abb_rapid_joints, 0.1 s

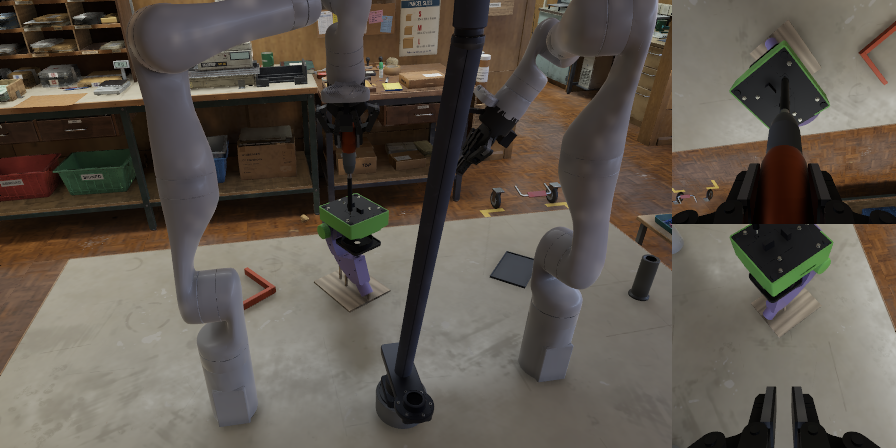R joints -74 -5 -55 108 -36 83 106, 356 -231 361, 9 52 -85, 98 -18 0, 11. L joints 0 8 -63 80 22 84 129, 355 39 449, 32 -7 -94, 18 98 -1, 34. Camera -644 199 813, 86 -11 -50, -14 -99 -3
T_ROB_R: MoveAbsJ [-74.2,-5.1,-55.0,107.9,-35.9,82.6,106.3], vmax, fine, tool0;
T_ROB_R: g_MoveTo 11.0;
T_ROB_L: MoveAbsJ [-0.2,8.1,-62.9,79.5,21.7,83.9,128.8], vmax, fine, tool0;
T_ROB_L: g_MoveTo 34.0;

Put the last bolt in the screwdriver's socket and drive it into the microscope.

T_ROB_L: MoveAbsJ [-0.5,8.0,-62.9,80.5,21.5,83.0,128.7], vmax, fine, tool0;
T_ROB_L: g_MoveTo 0.0;
